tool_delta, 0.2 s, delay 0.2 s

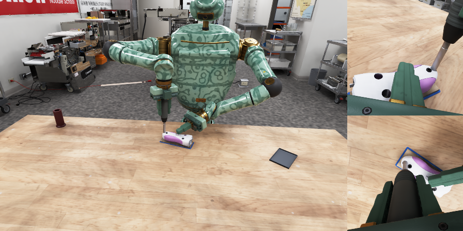R -39 417 857, 0 100 0, 90 0 43, 32. L 32 506 837, -79 24 -56, -58 0 82, 0. Base. Camera 1326, 0 45 89, 100 -1 0

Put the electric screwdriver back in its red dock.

R500500502500500500490 L500500500 B500500500
